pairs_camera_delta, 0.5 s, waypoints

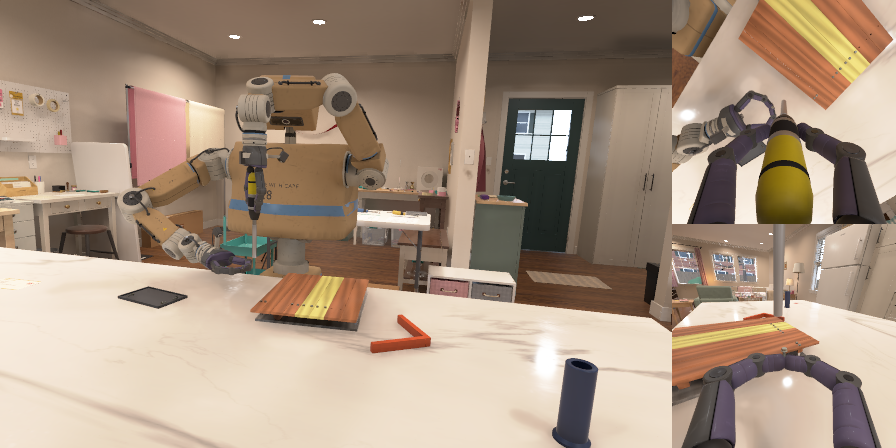R -239 121 1049, 77 21 -60, -63 10 -77, 0, tips 0 -6 129, 0 6 130. L -204 -45 1009, -4 99 16, 51 15 -85, 25, tips 0 21 146, 0 -21 146. Base. Camera 378, 4 -99 -16

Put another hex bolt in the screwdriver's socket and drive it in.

R: position x=+30 y=-4 z=-6 rotation rx=-3.2 ry=+12.0 rz=-0.4 grip=+1 thumb thumb_x=+0 thumb_y=+2 thumb_z=-1 index index_x=+0 index_y=-4 index_z=-2 | L: position x=+0 y=-1 z=+0 grip=-15 thumb thumb_x=+0 thumb_y=-24 thumb_z=-10 index index_x=+0 index_y=+33 index_z=-16
